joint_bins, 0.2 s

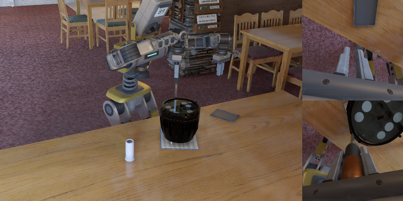R joints 118 27 -87 108 119 -97 50, 344 -60 326, 0 1 -100, 55 -83 0, 31. L joints 81 68 -62 114 95 -110 41, 379 311 242, 0 0 -100, -8 -100 0, 14. Torso joints 368. Base. Camera 1382 -1405 991, -60 67 -44, 74 68 2

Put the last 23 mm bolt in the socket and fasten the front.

126 129 127 129 126 129 128 0 128 128 128 128 128 128 128 33 128 128 128 128
